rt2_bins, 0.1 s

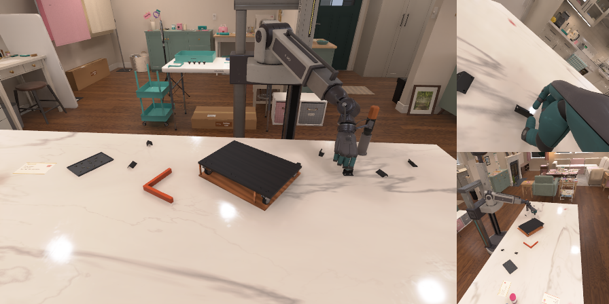R 622 265 22, 1 0 -100, 99 -14 1, 4, tips 17 31 104, 18 64 105, 6 36 87, -9 31 78, -19 32 70. Base. Camera 1442 -110 573, -85 -8 -52, -8 100 -1

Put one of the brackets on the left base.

0 128 129 124 128 128 128 245 128 128 128 128 128 128 128 128 128 128 128 128 128 128 128 128 128 128
